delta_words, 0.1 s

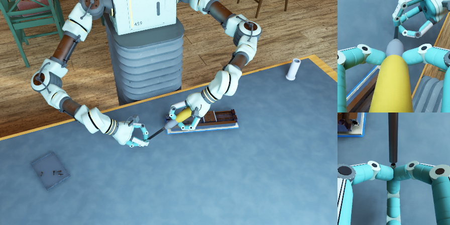R -90 939 713, 76 64 8, -22 38 -90, 0, tips 0 -8 133, 6 3 133, -6 3 134. L 27 828 725, -70 70 -11, -70 -71 -8, 25, tips 0 21 131, 17 -10 132, -17 -11 131. Base. Camera 986, 0 73 68, 100 0 0

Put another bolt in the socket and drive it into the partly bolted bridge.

R right 3 up 3t500504497i495496496m506497495 L up 1 close 14t501487491i479513482m516509488 B500500500
